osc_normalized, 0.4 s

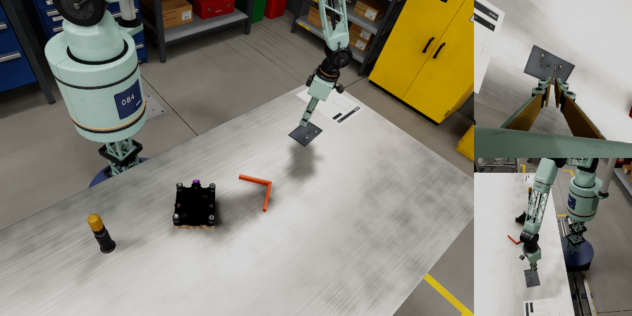R 704 454 85, -8 -5 -99, 9 -99 5, 10. Base. Camera 877 -628 1011, -26 59 -76, 86 50 9

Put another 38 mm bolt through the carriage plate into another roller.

[-0.150, -0.534, 0.081, -0.140, 0.278, -0.006, 0.93, 0.000, 0.000, 0.000]
